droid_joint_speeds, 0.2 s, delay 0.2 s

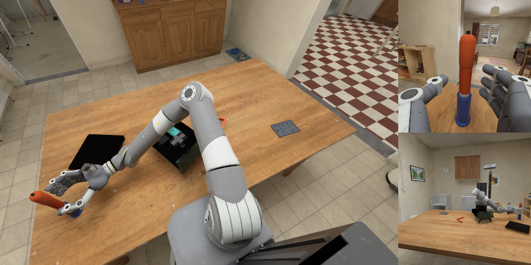R joints 15 75 55 111 57 46 -84, 394 514 143, -27 96 0, 96 27 0, 72, tips 0 -49 176, 30 46 178, 0 47 178, -30 47 178. Torso joints 679. Base. Camera 8 124 782, 56 -26 -79, -42 -91 0

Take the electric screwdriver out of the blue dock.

[-0.05, 0.04, 0.02, -0.04, 0.04, -0.04, -0.01, 0.63, 0.000, 0.014, 0.000, 0.000, -0.015, 0.000, 0.000, -0.015, 0.000, 0.000, -0.015, 0.000, 0.000, 0.000, 0.000, 0.00]
